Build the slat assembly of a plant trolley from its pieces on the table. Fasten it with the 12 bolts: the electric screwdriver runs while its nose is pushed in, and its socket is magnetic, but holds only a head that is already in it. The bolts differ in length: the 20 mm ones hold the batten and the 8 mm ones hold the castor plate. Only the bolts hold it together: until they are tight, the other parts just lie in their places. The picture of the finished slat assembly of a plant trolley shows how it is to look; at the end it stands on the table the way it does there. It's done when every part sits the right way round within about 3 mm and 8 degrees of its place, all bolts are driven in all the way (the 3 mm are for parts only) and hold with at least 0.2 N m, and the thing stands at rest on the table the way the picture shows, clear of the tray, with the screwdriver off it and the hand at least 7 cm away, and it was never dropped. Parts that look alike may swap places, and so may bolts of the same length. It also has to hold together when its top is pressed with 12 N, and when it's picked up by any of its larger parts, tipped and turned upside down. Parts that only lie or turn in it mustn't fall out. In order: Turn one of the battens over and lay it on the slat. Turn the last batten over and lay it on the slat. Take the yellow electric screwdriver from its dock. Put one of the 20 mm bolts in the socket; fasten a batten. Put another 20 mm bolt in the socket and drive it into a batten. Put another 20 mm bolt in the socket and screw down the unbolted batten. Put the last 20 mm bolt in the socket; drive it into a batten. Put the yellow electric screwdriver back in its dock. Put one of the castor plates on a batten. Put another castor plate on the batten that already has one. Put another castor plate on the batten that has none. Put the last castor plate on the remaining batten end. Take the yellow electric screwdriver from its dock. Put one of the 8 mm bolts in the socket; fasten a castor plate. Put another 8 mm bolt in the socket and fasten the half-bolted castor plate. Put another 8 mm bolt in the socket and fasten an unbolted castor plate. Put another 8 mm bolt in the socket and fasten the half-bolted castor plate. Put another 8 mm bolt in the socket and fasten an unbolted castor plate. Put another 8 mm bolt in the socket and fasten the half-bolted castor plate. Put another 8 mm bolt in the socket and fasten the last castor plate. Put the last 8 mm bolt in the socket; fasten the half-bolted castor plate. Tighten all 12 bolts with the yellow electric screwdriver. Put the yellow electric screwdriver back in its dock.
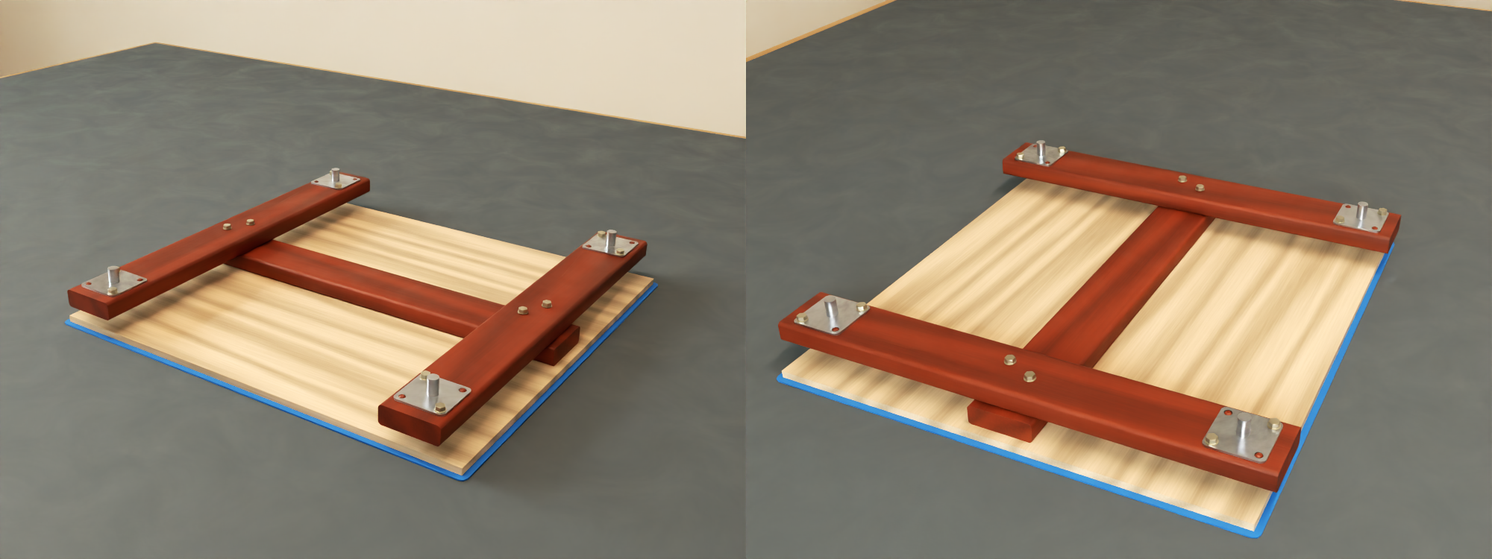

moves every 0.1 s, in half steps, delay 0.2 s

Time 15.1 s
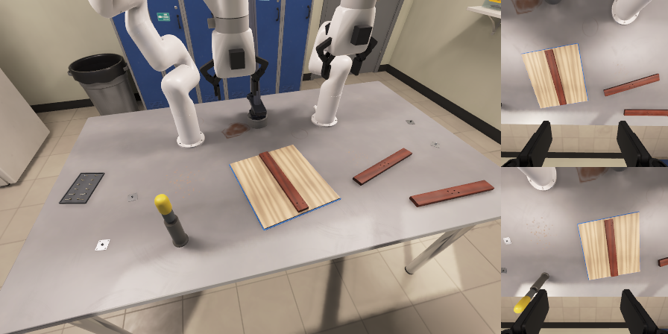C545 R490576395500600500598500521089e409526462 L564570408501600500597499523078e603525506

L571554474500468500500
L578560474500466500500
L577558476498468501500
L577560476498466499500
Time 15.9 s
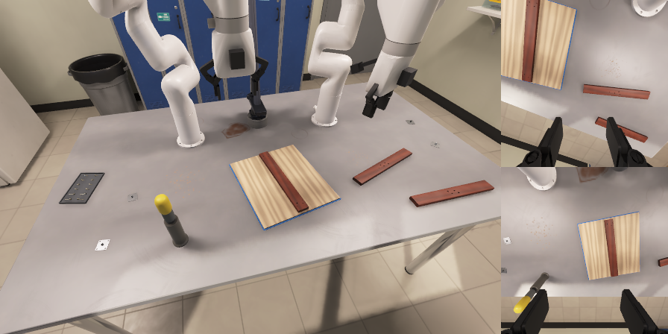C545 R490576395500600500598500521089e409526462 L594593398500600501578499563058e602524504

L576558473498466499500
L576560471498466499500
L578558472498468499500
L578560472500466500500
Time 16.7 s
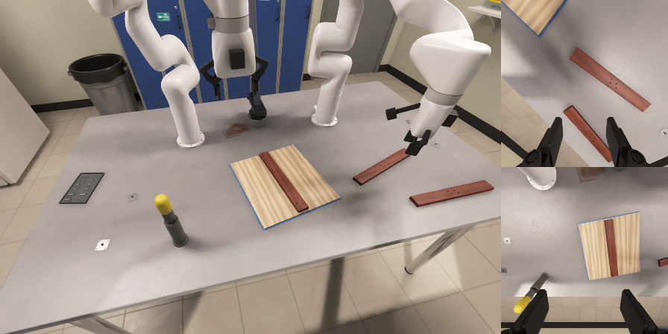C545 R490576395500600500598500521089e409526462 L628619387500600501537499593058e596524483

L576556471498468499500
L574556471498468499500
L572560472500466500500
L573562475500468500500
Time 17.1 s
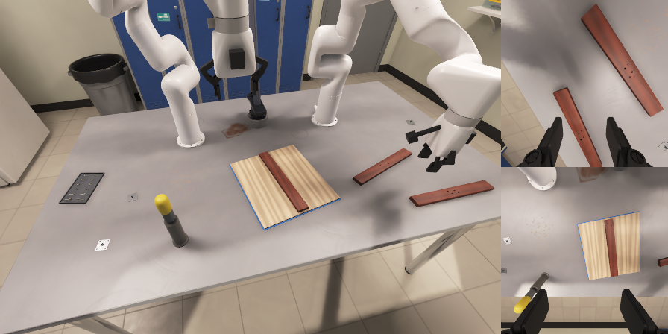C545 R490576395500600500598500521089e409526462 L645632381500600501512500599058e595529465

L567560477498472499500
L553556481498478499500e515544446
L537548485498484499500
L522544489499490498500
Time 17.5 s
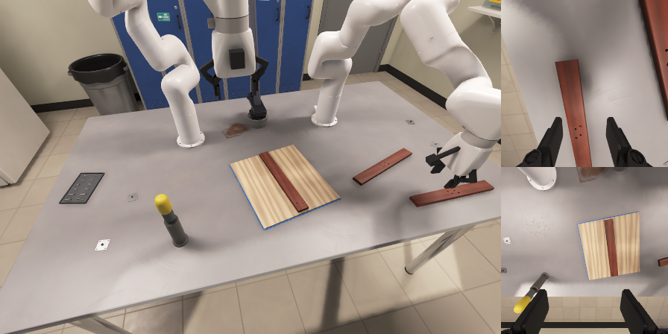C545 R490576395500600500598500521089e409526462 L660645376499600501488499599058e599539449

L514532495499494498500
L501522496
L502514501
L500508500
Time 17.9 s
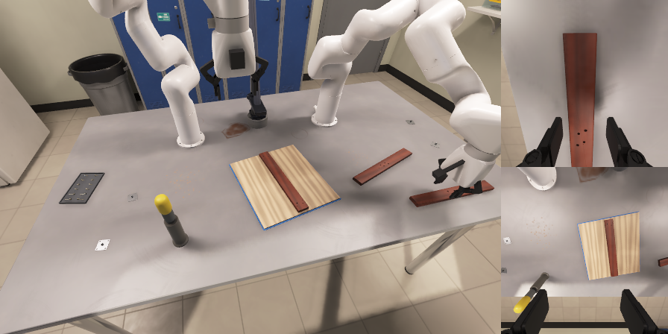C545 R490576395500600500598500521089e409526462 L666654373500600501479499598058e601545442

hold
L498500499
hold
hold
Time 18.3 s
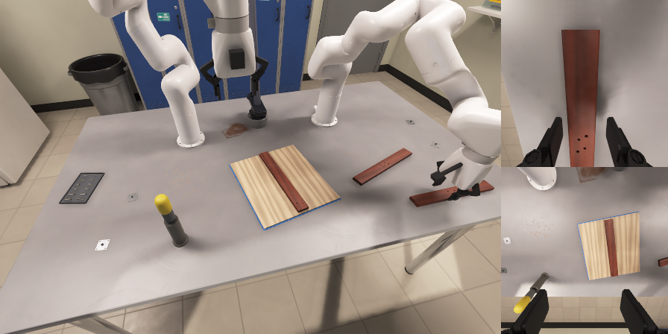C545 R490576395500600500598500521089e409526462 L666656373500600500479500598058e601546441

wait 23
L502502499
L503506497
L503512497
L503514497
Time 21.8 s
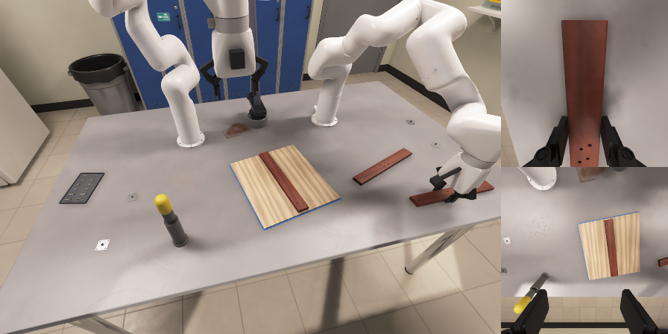C545 R490576395500600500598500521089e409526462 L667660373500600501479499598040e603548439

L500500500500500500490
hold
hold
hold
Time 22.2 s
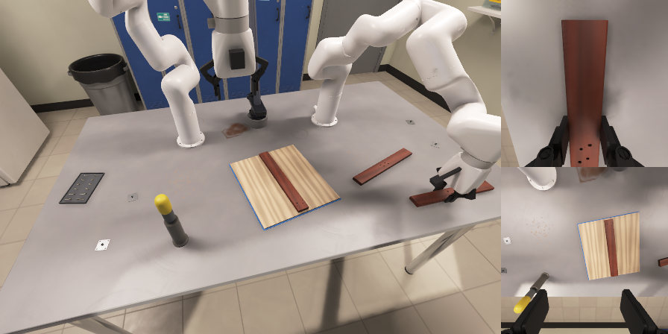C545 R490576395500600500598500521089e409526462 L667660373500600501479499598040e603549439

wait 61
R500500500500502500469
R503502497501506498500 L500496500
R506504493502514494500 L500492500
R508508488503524488500 L500482500
R511510482506534485500 L500470500
R518512478510544480500 L496456499499500502500
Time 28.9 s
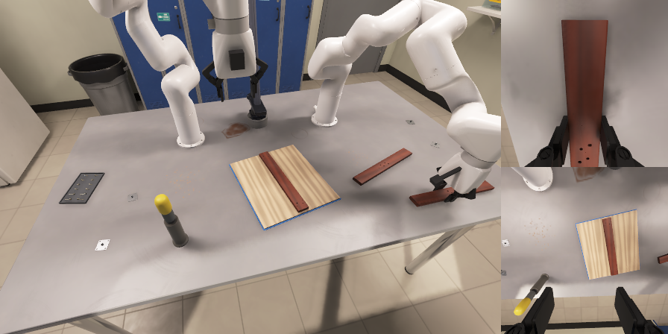C545 R491576395502600500599498516074e409526462 L667660373500600501479499598040e602548439

R521514475512550478500 L488448499498498506500
R521512470515554475500 L476440496497494512500
R524512471517554476500 L460442493499490520500
R523516471519554476500 L439440487498486529500
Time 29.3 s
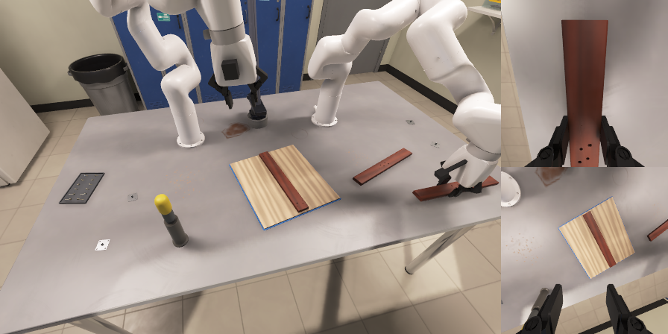C545 R494579390516599504598485484058e410526463 L666651373498600499478500598040e602544443

R522516473523554477500 L421440485496482536500e500482521
R521512470525554478500 L412444486497478543500
R523514471527550478500 L408448487499478548500
R523514471531550477500 L402446486501478550500
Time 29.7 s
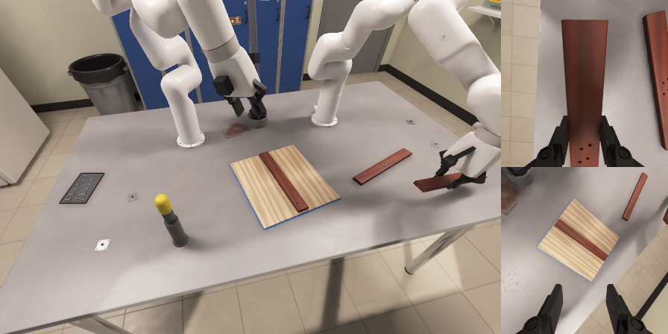C545 R500582384535593508579476444058e412525463 L654638370479598496468497595040e602539449

R523512471533550478500 L398446485503478551500
R523512469534546480500 L403444484503480549500
R523512469536544481500 L405442484505480549500
R523512469541544480500 L407444485507482552500
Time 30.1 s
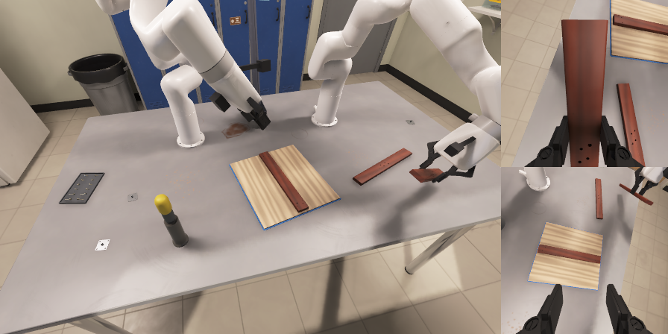C545 R505584378553584512548483414058e416524460 L633627368448585490455483588040e603537452

R523512469543542481500 L407448485508484552500
R521512470542540483500 L405454484510486553500
R521512468544540483500 L397458482510488553500e493502494
R521512470547536482500 L399466483511488551500
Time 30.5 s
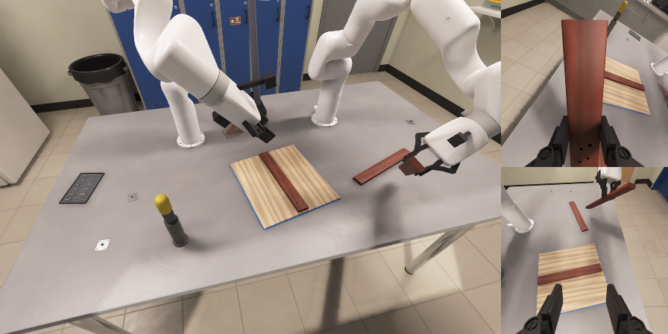C545 R510587371568572516516507402058e423523455 L613615364423562484454462580040e604536454

R523514471548534482500 L401474483513490551500
R523512471550532483500 L397478484515492552500
R522512473550528483500 L397480484515494552500
R521514475552524485500 L395480483515496552500
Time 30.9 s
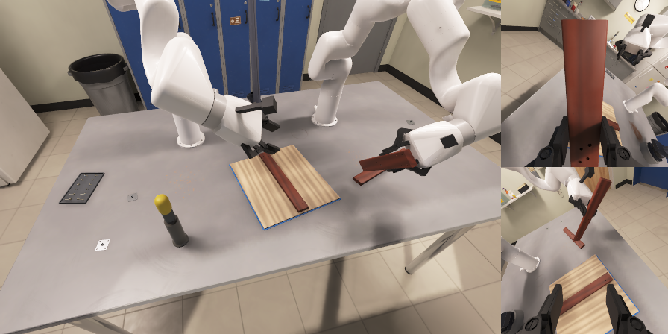C545 R515590364581557518491541409058e432524449 L590608361407531481466440572040e603536453

R524512480545520486500 L396482486515500552500
R530512488536516489500 L400478485513500549500
R533516493527510493500 L407480485513502545500
R534514499516504494500 L417480485510502538500
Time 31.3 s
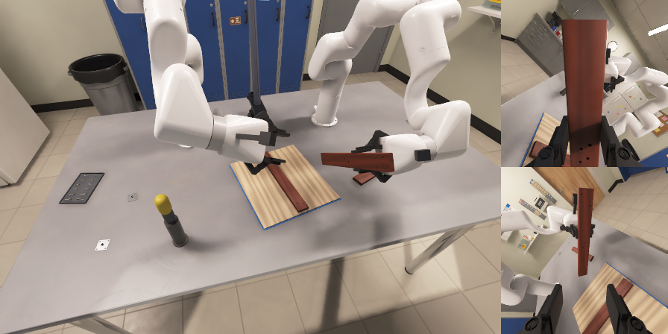C545 R520592358589540520482572433058e442526442 L568603357402496481491423564040e602540448

R529514502507504498500 L430482489508502531500e482520476
R524508503 L444484491507502521500
R517506505 L456488494503502511500
R508504502 L471490494501500504500
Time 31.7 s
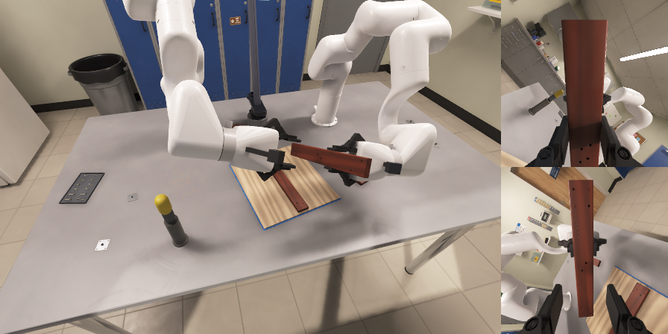C545 R526595357592534520482582445058e447528438 L549598354407470481515419557040e599544442

R504502501 L480494497
L488494497
L494496498
R498500499
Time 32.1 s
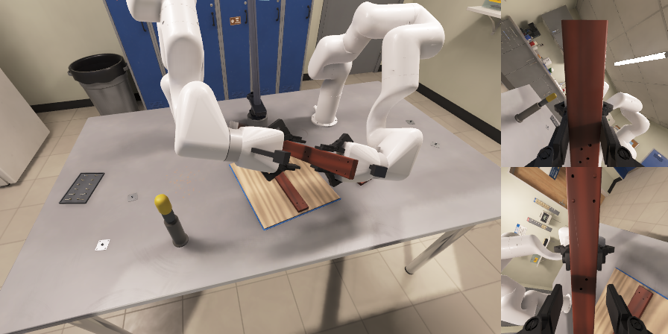C545 R529596358592534520482581445058e448528438 L542596353408465481520419555040e597545441

L500500500
hold
hold
hold
hold
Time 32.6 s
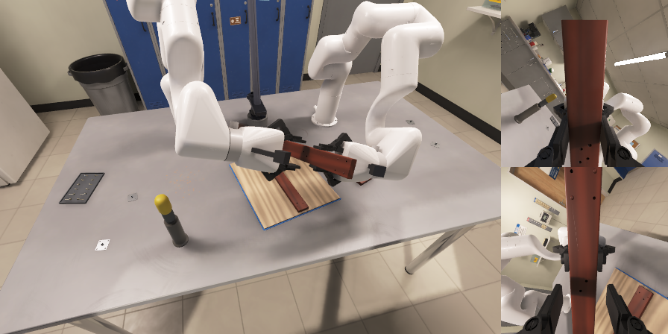C545 R529596358592534520482581445058e448528438 L541596353408465481519419555040e597545441

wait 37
R502500501
R506502502501500498500
R512504503
R515506504
R515506506
R515506506
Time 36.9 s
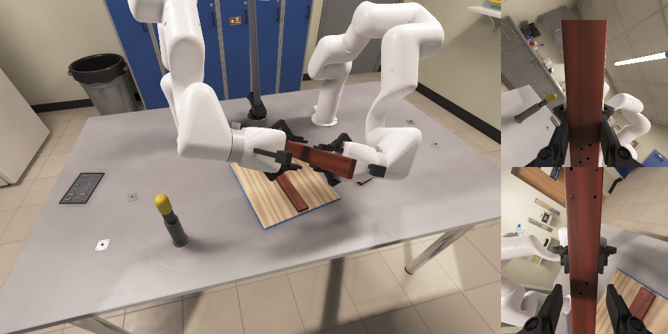C545 R530597358592533520482582445058e449529438 L541596353408465481519419555040e597545441

R512504503502500499500
R512504503502500499460
R506502502500500500460
R504500501498500499460
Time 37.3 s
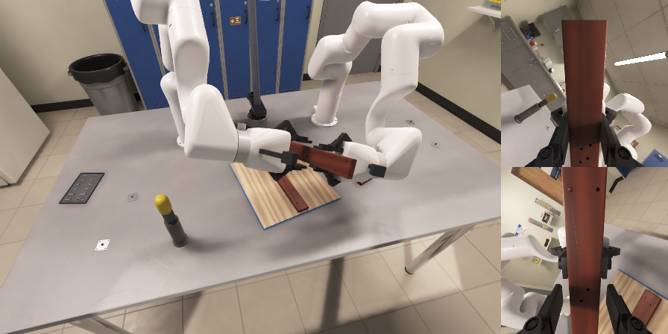C545 R533598359592533520483582446058e450529438 L541596353408465481519419555040e597545441

R502500501500500500460
R502500501500500500460
R502500501500500500490
R499500502500500500490
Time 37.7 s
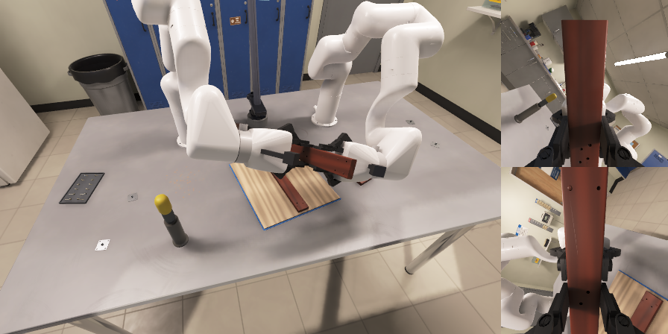C545 R534598359592533520483582446040e450529438 L541596353408465481519419555040e597545441

R499500502500500500490
hold
hold
hold
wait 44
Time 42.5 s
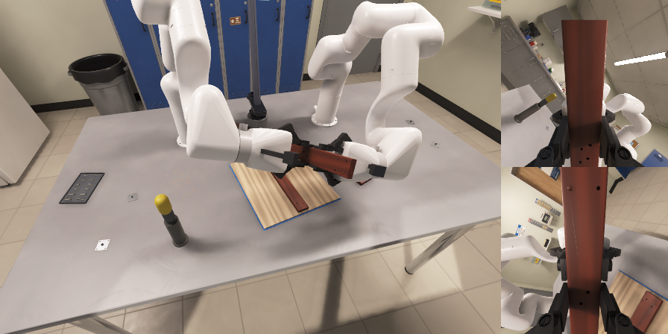C545 R534598359592533520483582446040e450529438 L541596353408465481519419555040e597545441

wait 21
L501500498500500500519
hold
hold
hold
hold
hold
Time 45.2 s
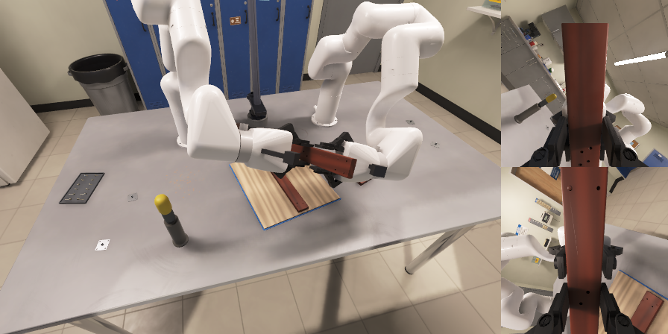C545 R534598360592533520483582446040e450529438 L541596353408465481519419556053e597545441

hold
R497498497 L506502502
R492496498 L515506504
R485498500498498501500 L528512505
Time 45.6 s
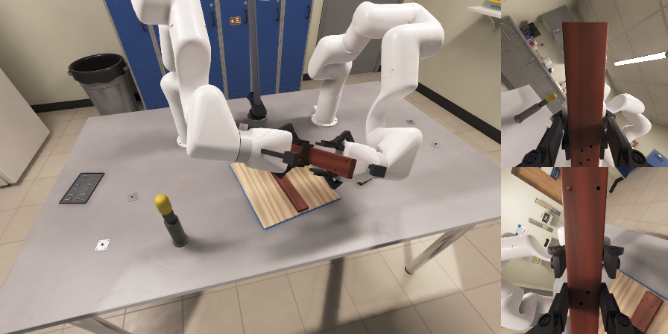C545 R534598360592533520483582446040e450529438 L541596353408465481519419555059e597545441

R479502507493498504500 L537516510499498496500
R476510518487496511500 L551520518497498489500
R476520533479492515500 L563526528497498481500
R480532550471488521500 L570536538496498468500
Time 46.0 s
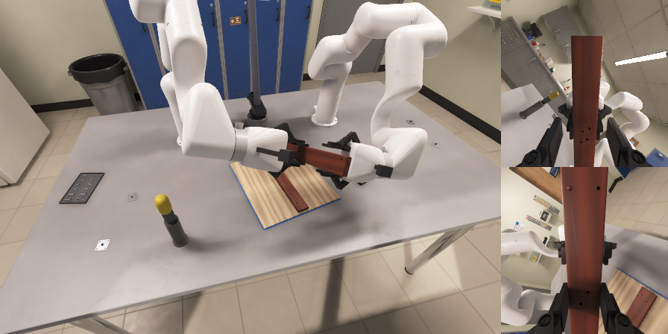C545 R531598360591536520481580442040e449528439 L548599355408467481517419556059e599545441

R483544562466484526500 L572540547495498459500
R485546569463480529500 L577544552492500452500
R485552570462478531500 L579550559492502446500
R485552569462476531500 L580548555493504444500
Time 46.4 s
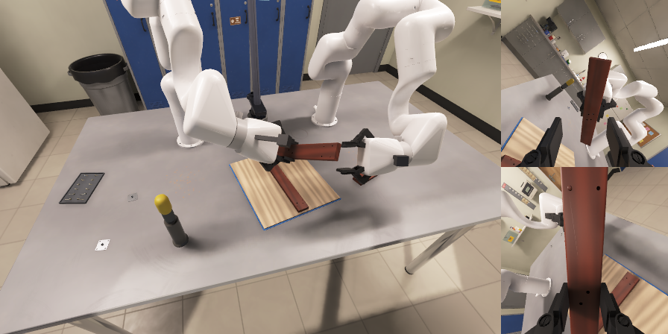C545 R526606372582554519477561424040e440525446 L563607364403490479496419559059e601540447

R485556570464474532500 L581550553493504442500
R485554569466474532500 L579546553493506444500
R487552569468472533500e473500513 L579544553493508444500
R489548570472468534500 L578546557495510445500
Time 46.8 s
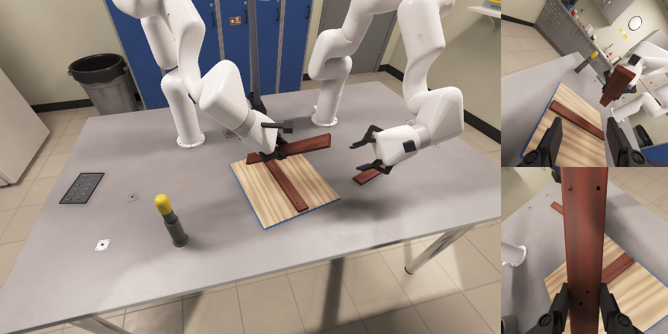C545 R523618387564575515482533407040e431523452 L581618376406529480466431564059e601533458

R487546569474468532500 L578544557496512445500
R486548573476466533500 L584544558497512443500
R485550570478466533500 L582544556499514444500
R485550570480464534500 L585546554501516444500
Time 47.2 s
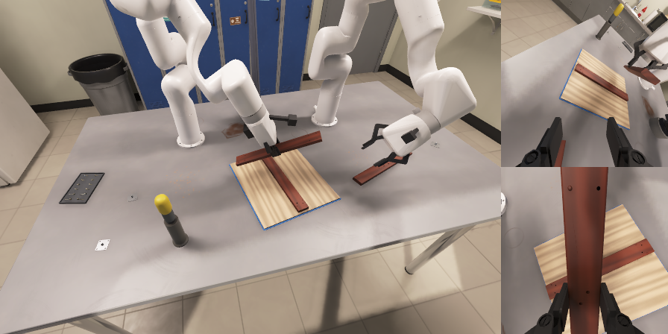C545 R520629403540591509500510401040e427523455 L599627388424563484447452570059e600527470

R483550568485464533500 L587548553501516444500
R484546560487468532500 L587546555501518444500
R486546552491472526500 L584546556503518445500
R489544539494478521500 L579544553504518447500
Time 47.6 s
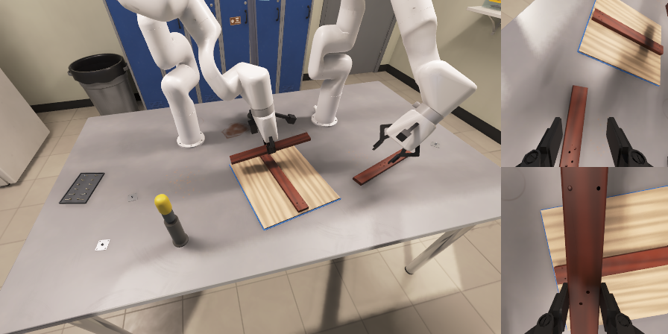C545 R517640417515599503525500403040e430523457 L618637400452587491440476576059e599525479

R491542525498486514500 L570544548507516452500
R498536514498492508500 L561546542505514458500
R498530506 L544544529505512468500
R499522504 L528542518504508478500
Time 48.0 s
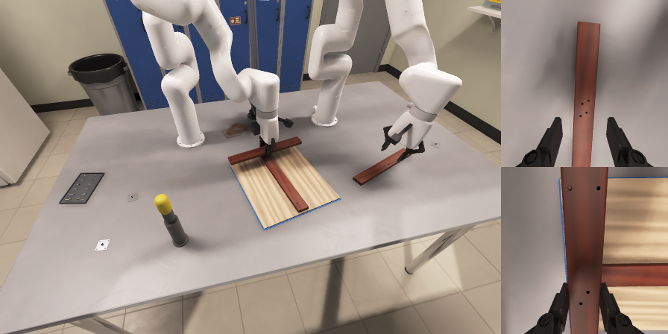C545 R515649425500600500539500408040e438523456 L634646411486599498445494583059e598524484

R500514500 L514534510501504488500
R502506499 L505526505
L501518502501500498500
L500510500
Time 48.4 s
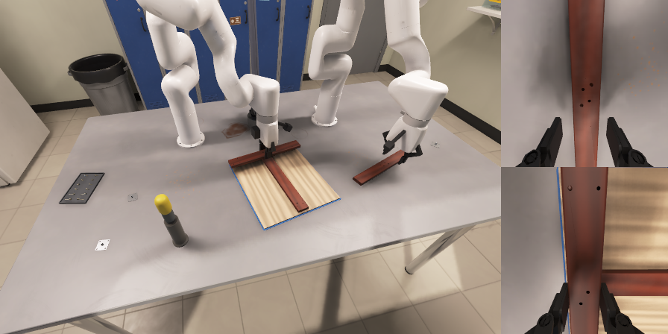C545 R515654425500600500539500408040e443524455 L640654415498600500449499586059e599524481

R500500500
hold
hold
hold
hold
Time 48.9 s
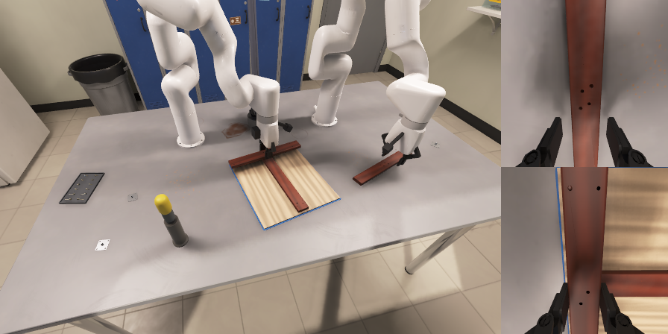C545 R515654425500600500539500408040e443524454 L640656415499600500449499586059e599525478

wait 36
L500502500
R502500501 L500506500
R502502501 L499510502
R502504501 L499512502
R502506501 L499514502
R502504501 L499514502
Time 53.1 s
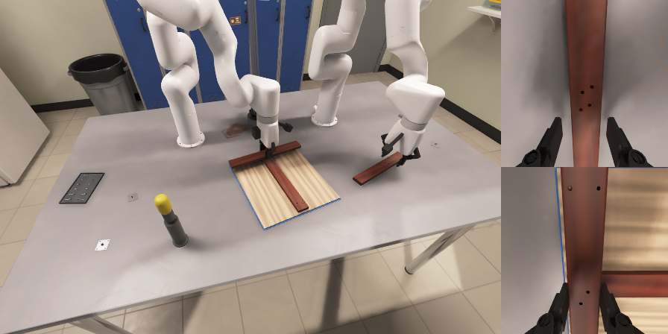C545 R515654425500600500539500408040e444524454 L640657415499600500449499586059e599525477

R500504500 L499510502500500500460
R498504499 L500506500500500500460
L500504500500500500460
L500502500500500500460
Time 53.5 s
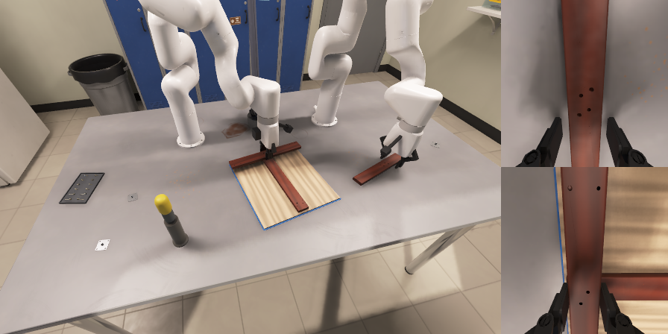C545 R515655425500600500539500408040e445525454 L640660415499600500449499586059e599526475

L500500500500500500460
L500500500500500500490
L500500500500500500490
L500500500500500500490
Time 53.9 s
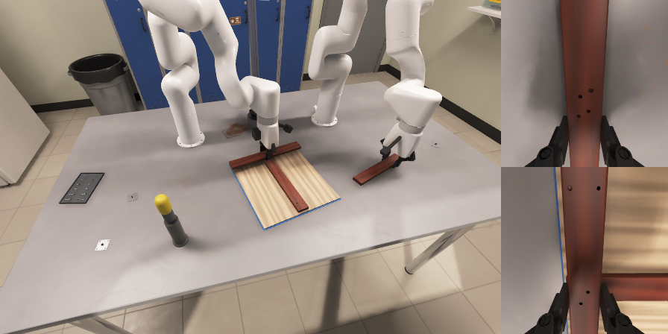C545 R515655425500600500539500408040e445525454 L640661415499600500449499586040e600526474

hold
hold
hold
hold
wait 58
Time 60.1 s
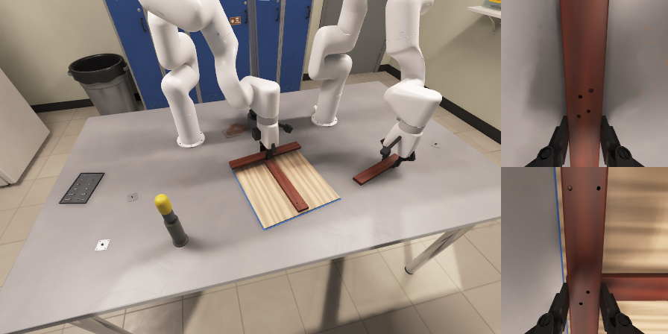C545 R515655425500600500539500408040e445525454 L640661415499600500449499586040e600526474

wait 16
R500504500500500500518
hold
hold
R500502500
hold
R502498499500500500500
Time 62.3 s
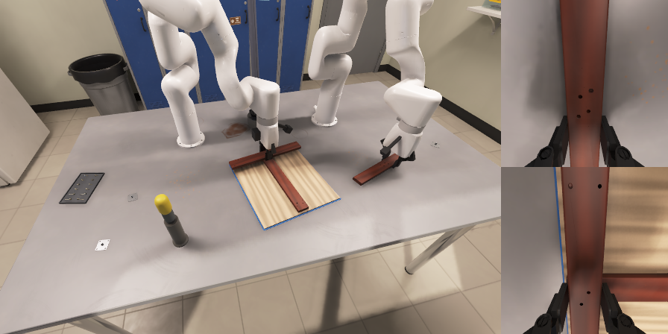C545 R515656425500600500539501408048e445525454 L640661415499600500449499586040e600526474

R500498500 L500498500
R500494500 L500496500
R502486501 L500492500
R502476499 L502484501
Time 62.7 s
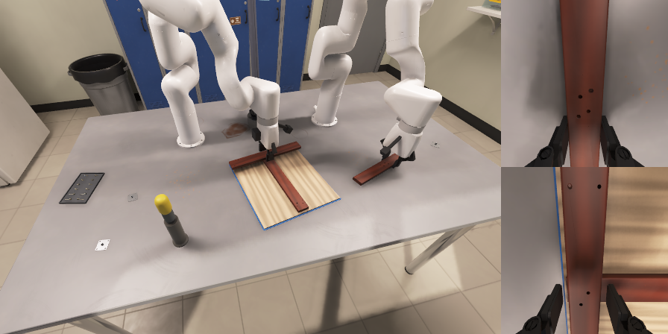C545 R515656425500600500539500408058e445525454 L640661415499600500449499586040e600526474

R505464495501500498500 L500472500
R510454486502504494500 L499460498
R522446473503508488500 L491450493499500504500
R533446457505512481500 L479446486499498512500
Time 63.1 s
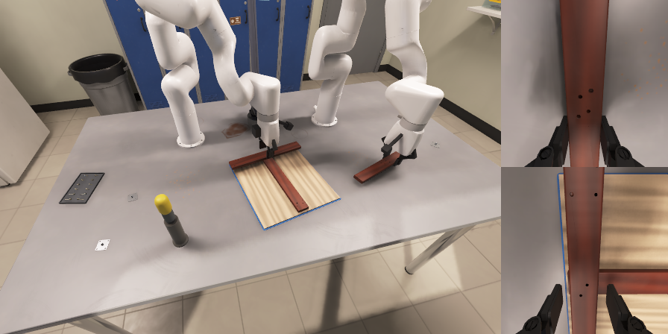C545 R515651425500600500539500408058e441524455 L640657416499600500449499586040e599525478

R542450445509514475500 L461448477496498522500
R552454431510518470500 L440454469493498531500
R558458427511520466500 L425460463493498540500
R553458421514522464500 L414464458493498548500
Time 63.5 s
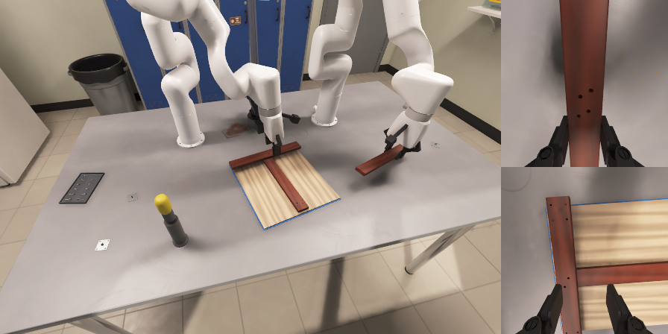C545 R522639416514599504531499405058e436523456 L635646413491600498448497585040e598524487

R546452417516522463500 L407464454491496554500
R532454420518520465500 L407468454491496554500
R524450413518520465500 L404466449490496553500
R513444414520518466500 L404466449492496552500
